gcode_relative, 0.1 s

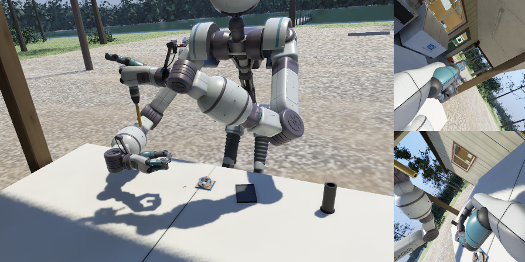R 663 -94 175, -65 76 5, 76 65 -1, 0, tips 25 50 133, 28 66 135, 9 55 87. L 667 -240 511, -58 -82 1, -81 58 8, 0, tips 84 -118 98, 32 -44 78, 7 -44 75. Base. Camera 1448 436 675, -81 -43 -39, -43 90 -8

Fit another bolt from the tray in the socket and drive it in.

T1 G91 G1 X0.7 Y-4.7 Z1.3 A1.1 B1.0 C0.8 S0.0
